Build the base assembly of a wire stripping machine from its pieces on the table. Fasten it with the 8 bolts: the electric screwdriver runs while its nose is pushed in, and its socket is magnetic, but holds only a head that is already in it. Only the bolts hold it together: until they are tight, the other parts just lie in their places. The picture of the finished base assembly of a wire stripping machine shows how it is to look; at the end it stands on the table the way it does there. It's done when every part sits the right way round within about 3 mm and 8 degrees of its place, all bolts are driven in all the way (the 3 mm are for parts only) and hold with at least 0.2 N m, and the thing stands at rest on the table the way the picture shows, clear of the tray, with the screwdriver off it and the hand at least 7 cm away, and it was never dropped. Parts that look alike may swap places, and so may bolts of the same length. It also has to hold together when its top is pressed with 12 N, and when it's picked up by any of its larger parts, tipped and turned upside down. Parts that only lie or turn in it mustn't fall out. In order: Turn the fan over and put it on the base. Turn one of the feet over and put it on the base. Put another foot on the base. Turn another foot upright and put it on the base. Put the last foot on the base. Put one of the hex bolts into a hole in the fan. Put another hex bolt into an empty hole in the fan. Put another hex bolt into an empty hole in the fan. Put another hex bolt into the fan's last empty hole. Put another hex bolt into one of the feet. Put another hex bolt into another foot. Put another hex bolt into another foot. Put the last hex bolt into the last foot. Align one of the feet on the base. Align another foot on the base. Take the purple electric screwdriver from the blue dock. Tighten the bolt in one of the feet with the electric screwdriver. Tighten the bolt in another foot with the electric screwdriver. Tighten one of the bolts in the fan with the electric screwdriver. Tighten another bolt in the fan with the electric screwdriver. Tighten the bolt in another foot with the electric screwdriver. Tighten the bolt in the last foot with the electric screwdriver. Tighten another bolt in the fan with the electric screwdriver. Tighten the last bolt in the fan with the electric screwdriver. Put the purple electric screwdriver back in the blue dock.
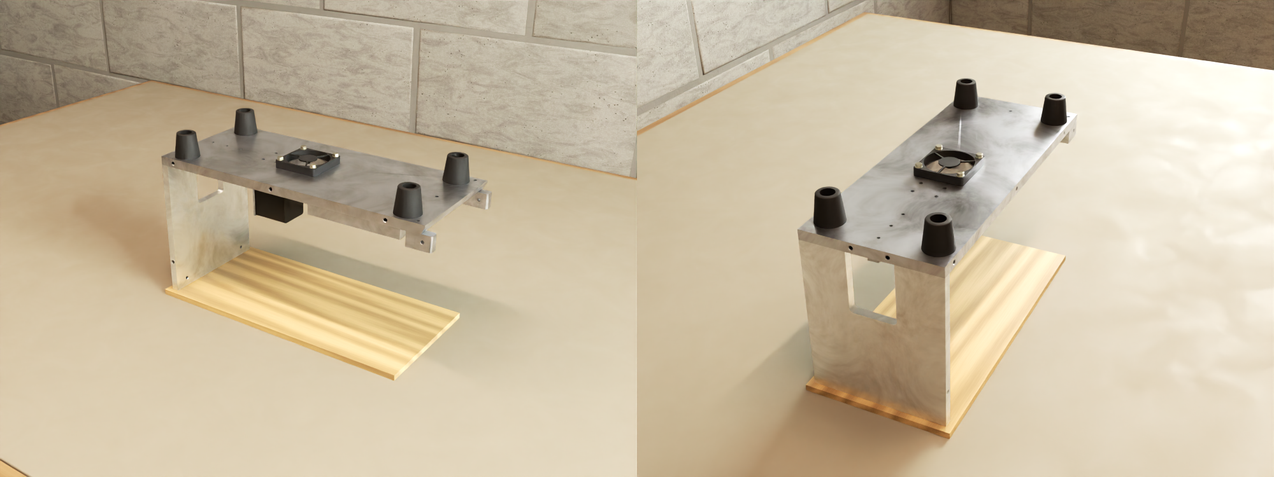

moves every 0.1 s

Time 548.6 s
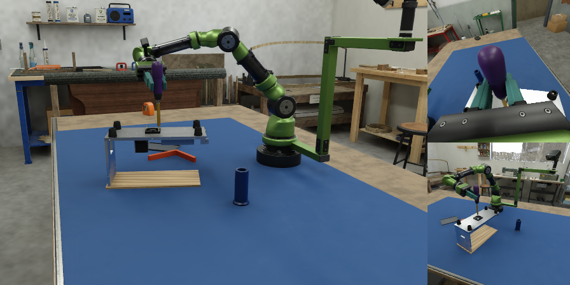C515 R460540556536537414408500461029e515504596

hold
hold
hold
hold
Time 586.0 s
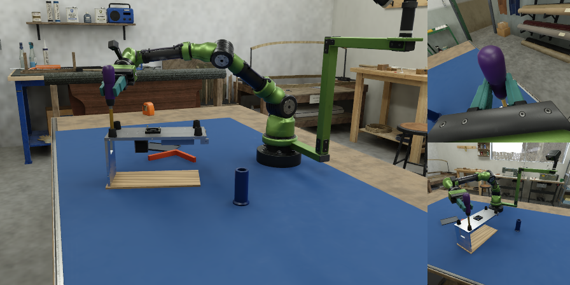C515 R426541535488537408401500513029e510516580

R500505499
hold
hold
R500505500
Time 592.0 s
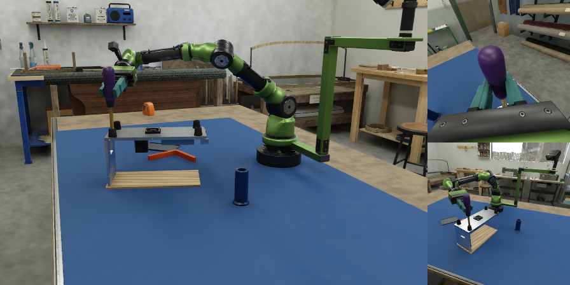C515 R426542535488537408401500513029e510516580

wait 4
R499503500
R499496500
R500489501
R501482505
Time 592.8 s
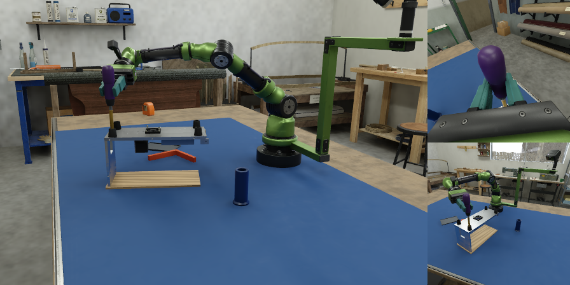C515 R426541535488538408401500513029e510516580

R501478512
R498486528
R498491537
R498496538499500500500
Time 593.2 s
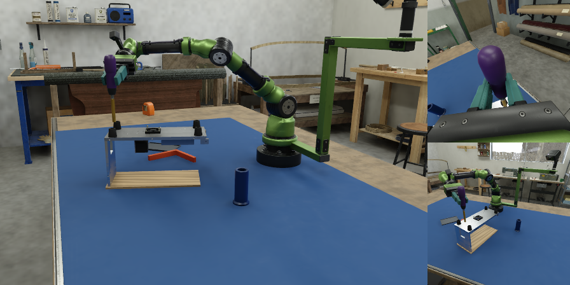C515 R425534546488538408401500513029e509514586

R498498534e494502514
R498501528
R499505520
R499506511
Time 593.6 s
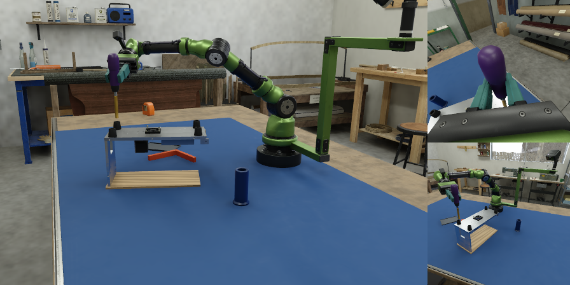C515 R424534558488537408401500513029e506515591

R499506504
R499504501
R500501500
hold
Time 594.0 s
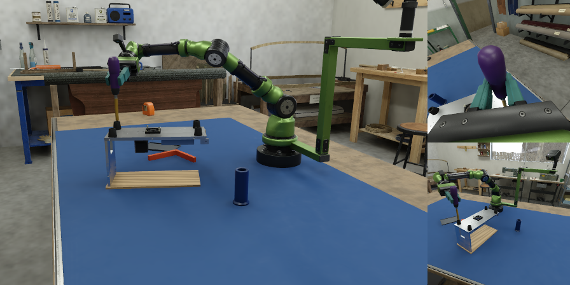C515 R424537560488537408401500513029e506515592

hold
hold
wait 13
R499501500
R499502499
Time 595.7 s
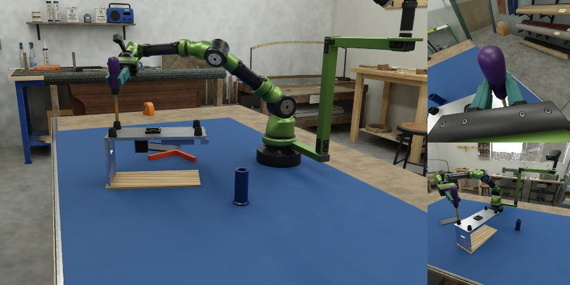C515 R424537559488537408401500513029e506515592

R500503499
R500504500
R500504500
R499506501
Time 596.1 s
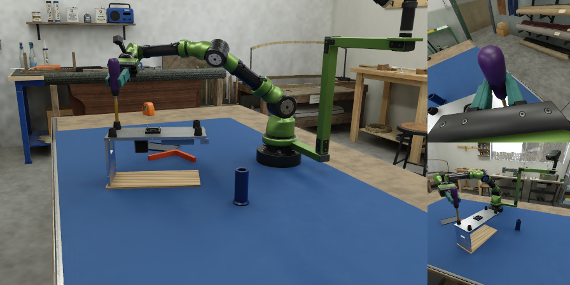C515 R424538559488537408401500513029e506515591

R499507501
R499508501
R499508501
R499508500
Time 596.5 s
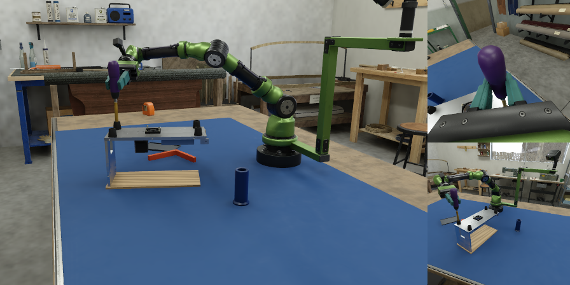C515 R423540559488537408401500513029e505516591

hold
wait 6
R500502500
R500503500
R500504500
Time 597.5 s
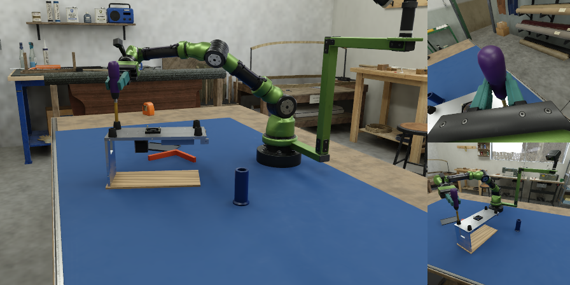C515 R423540559488537408401500513029e505516591

R500504500
R500504500
hold
R499504500
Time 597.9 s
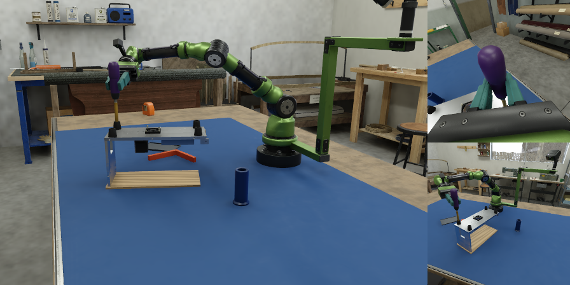C515 R423540559488537408401500513029e505516591

hold
hold
R500505499
hold
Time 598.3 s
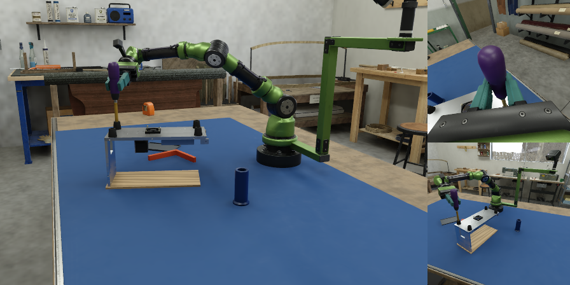C515 R423541559488537408401500513029e505516591

R499504500
R499504500
hold
R500504499
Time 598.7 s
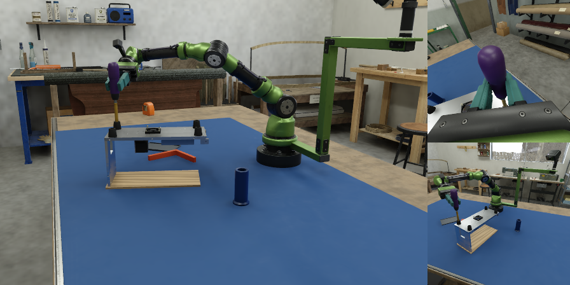C515 R423541559488537408401500513029e505516591

R500504499
hold
R499504500
hold
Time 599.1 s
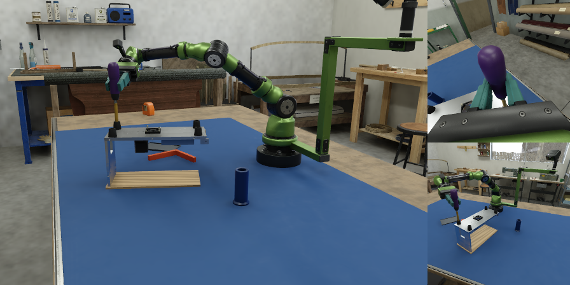C515 R423541559488537408401500513029e505516591

hold
hold
hold
R500504500
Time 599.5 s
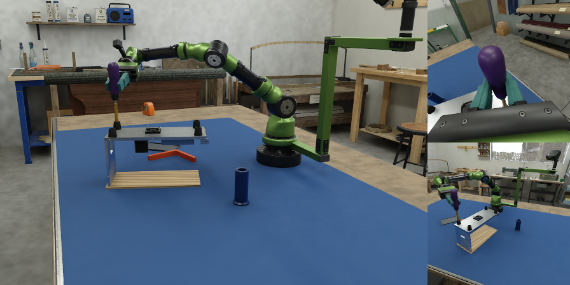C515 R423541559488537408401500513029e505516591

hold
R500505500
hold
hold
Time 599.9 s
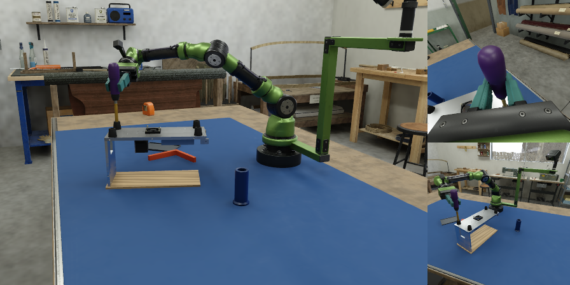C515 R423541559488537408401500513029e505516591

hold
hold
hold
R500505500
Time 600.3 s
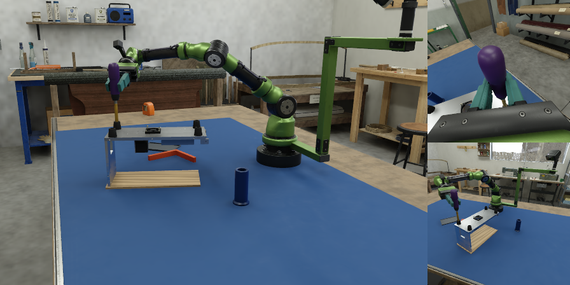C515 R423541559488537408401500513029e505516591

hold
R500504499
hold
hold
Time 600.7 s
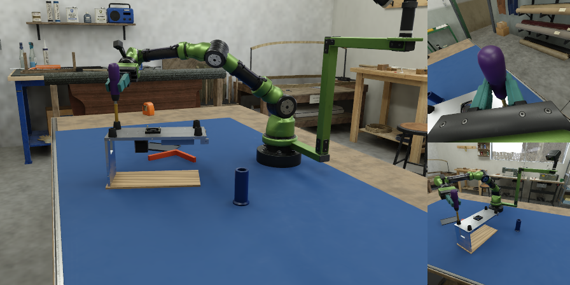C515 R423542559488537408401500513029e505516591

hold
R500505500
hold
R500505499
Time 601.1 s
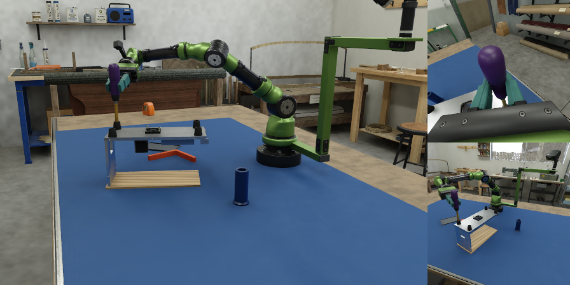C515 R423542559488537408401500513029e505516591

hold
hold
hold
hold
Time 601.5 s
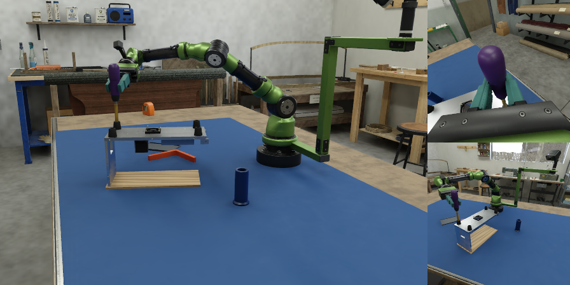C515 R423542559488537408401500513029e505516591

hold
hold
R499504500
hold
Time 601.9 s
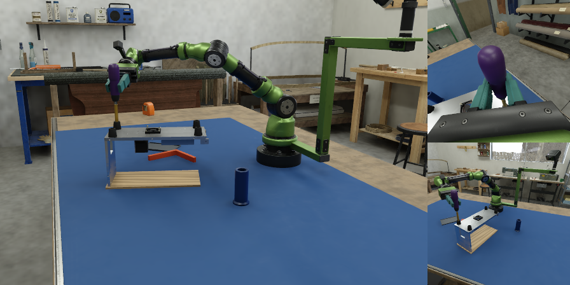C515 R423542559488537408401500513029e505516591

hold
hold
R499505500
hold
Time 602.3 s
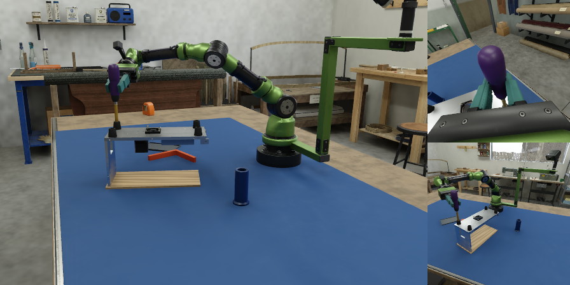C515 R423542559488537408401500513029e505516591

R500504499
hold
hold
hold
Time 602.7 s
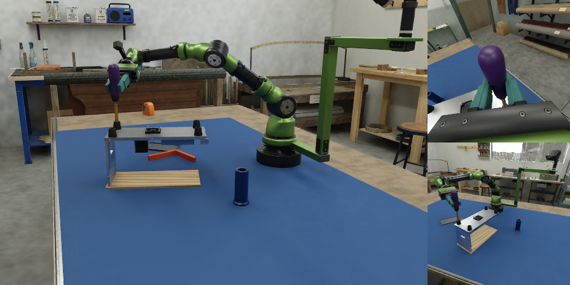C515 R423542559488537408401500513029e505516591

hold
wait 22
R500502499
R500495499
R501488499
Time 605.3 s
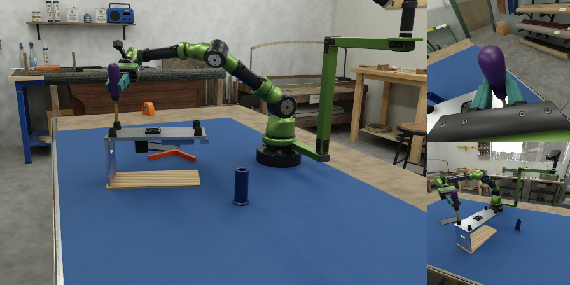C515 R423542559488537408401500513029e505516591

R505481500499498500500
R514479498499495500500
R530488495499489498500
R540495493500485499500
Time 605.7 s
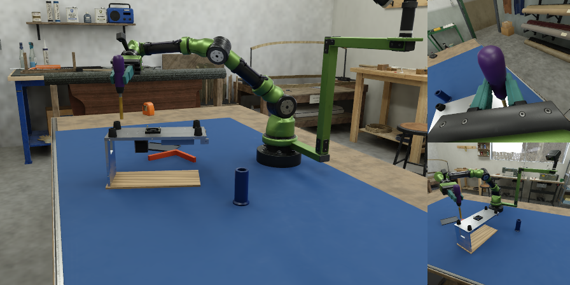C515 R430535558496537407400500505029e508512592

R542498493500484500500
R540500493500484500500
R533503494500487500500
R524506495500491500500
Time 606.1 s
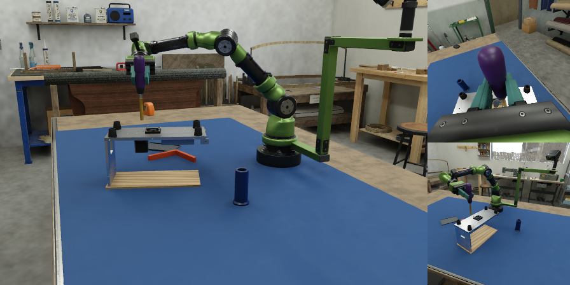C515 R447536556516537409401500483029e514506593

R514507498500495500500
R505507500e499501497
R501504501500499500500
hold
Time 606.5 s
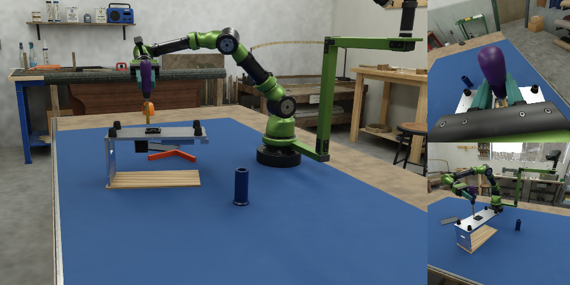C515 R451539555520538409402500479029e515505592

hold
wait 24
R499500499
R498501499
R498502499
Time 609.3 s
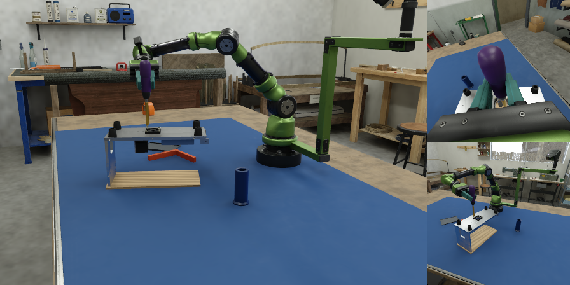C515 R450539555520538410402500478029e514506592

R499503500
R500503500
R500504500
R500505500
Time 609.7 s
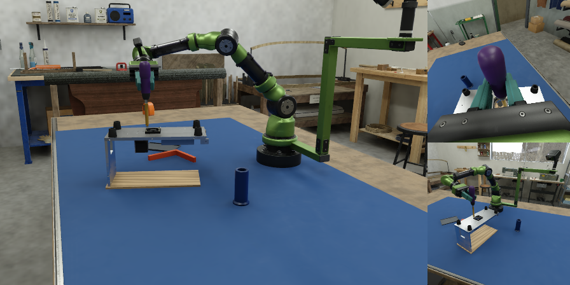C515 R450540555520537409402500478029e514506592

R500505500
R500505500
hold
R500505500
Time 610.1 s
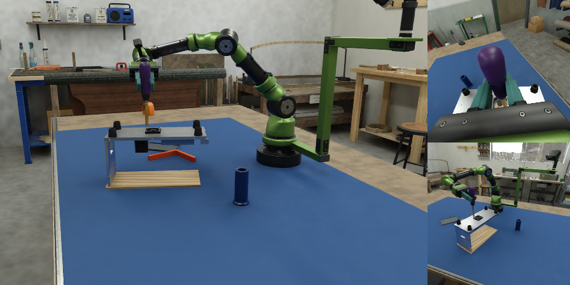C515 R450540555520537409402500478029e514506592

R500505499
hold
R500504499
hold
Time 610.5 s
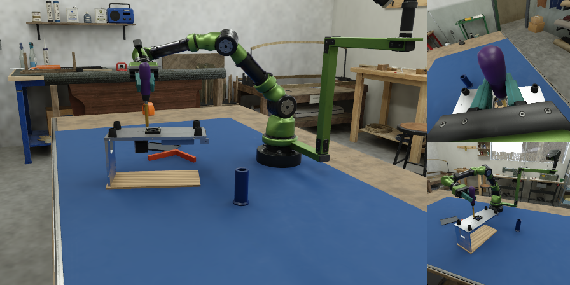C515 R450541555520537409402500478029e514506592

R500505499
hold
hold
R500505500
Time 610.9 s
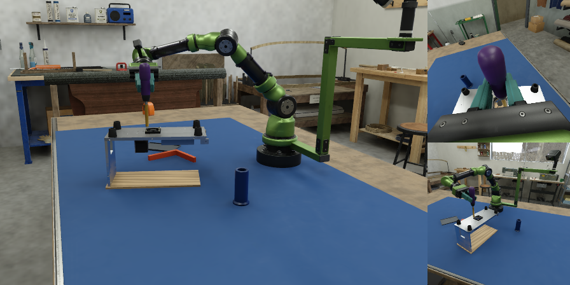C515 R450541555520537409402500478029e514506592

hold
hold
hold
R500505499
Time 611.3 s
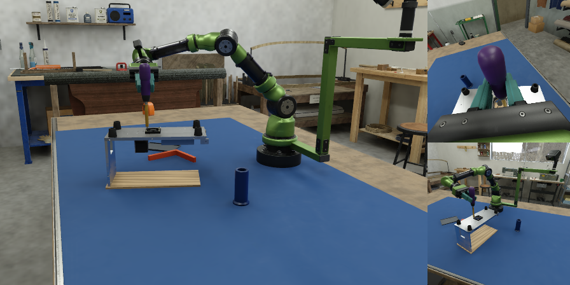C515 R450541555520537409402500478029e514507592

hold
hold
hold
hold
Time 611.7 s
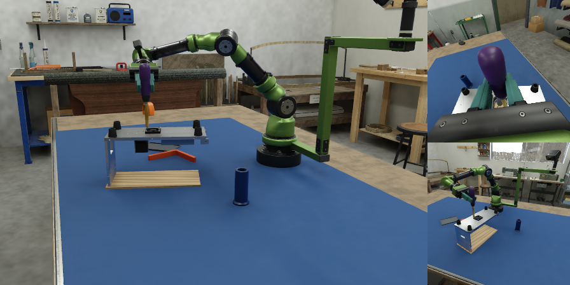C515 R450541555520537409402500478029e514507592

hold
hold
hold
hold
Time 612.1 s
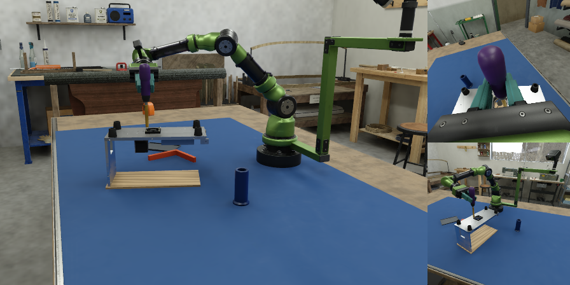C515 R450541555520537409402500478029e514507592

hold
hold
hold
R500505499
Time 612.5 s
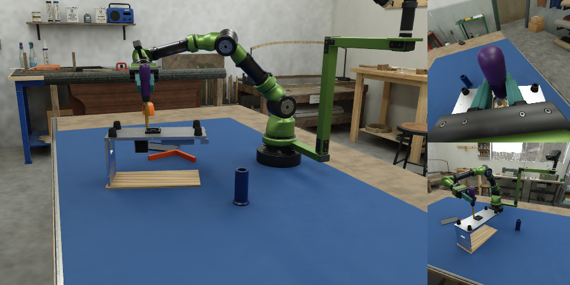C515 R450542555520537409402500478029e514507592

hold
hold
hold
hold
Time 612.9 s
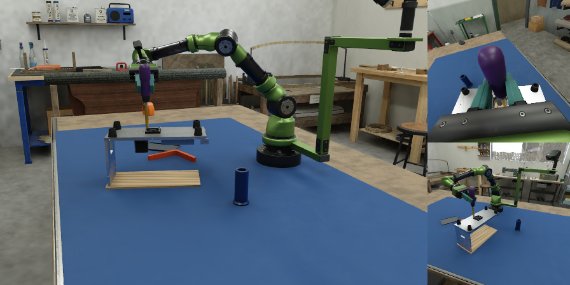C515 R450542555520537409402500479029e514507592

hold
R500505499
hold
hold
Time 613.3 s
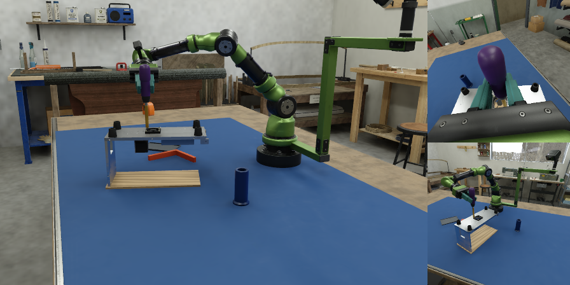C515 R450542555520537409402500479029e514507592

hold
hold
hold
R501504499
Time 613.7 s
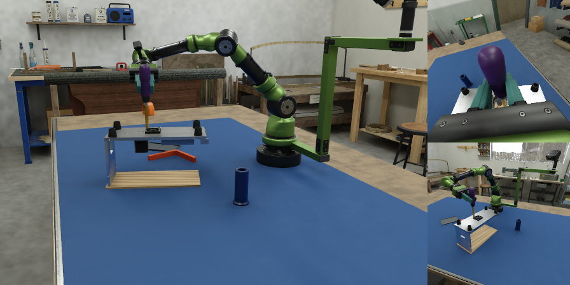C515 R450542555520537409402500478029e514507592

hold
R500505499
hold
hold
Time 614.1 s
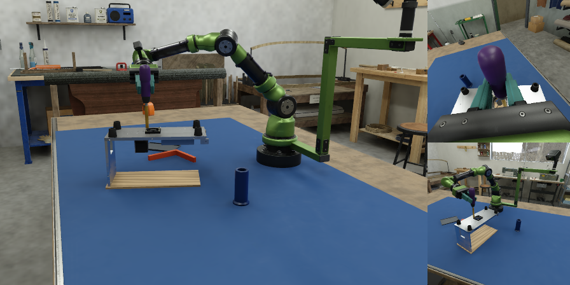C515 R450542555520537409402500478029e514507592

hold
hold
hold
hold
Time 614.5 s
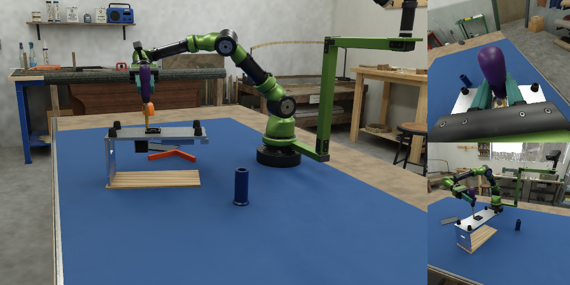C515 R450542555520537409402500479029e514507592

hold
hold
hold
hold
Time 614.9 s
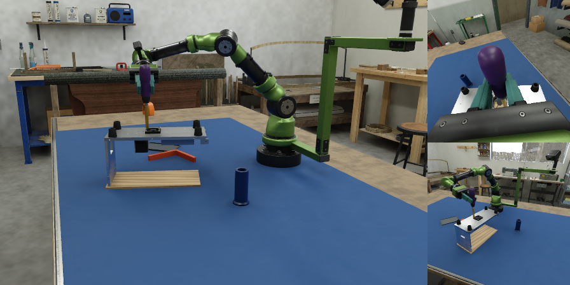C515 R450542555520537409402500478029e513507592

R500504499
hold
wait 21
R500499500
R500491500
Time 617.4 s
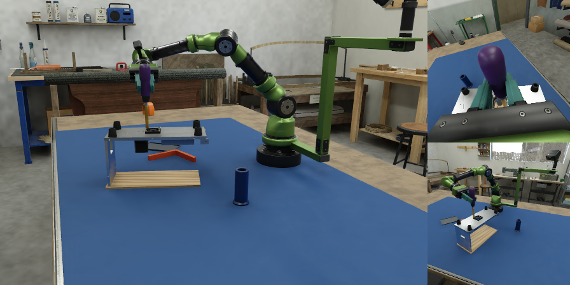C515 R450542555520537410402500478029e514507592

R508486494500496500500
R521482485500491500500
R527489480500489500500
R524496482499490500500
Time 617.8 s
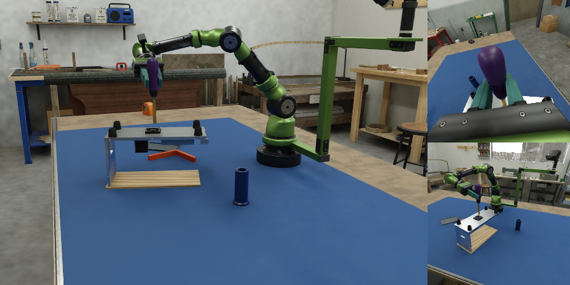C515 R459536548531538413406500466029e517504592

R515502488499493500500
R506507494500496500500
R501507498
hold
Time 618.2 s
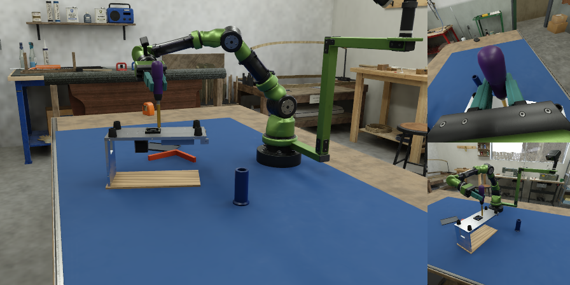C515 R461539546536537414408500461029e517504591

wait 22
R500500500
hold
R500501499
R500502499
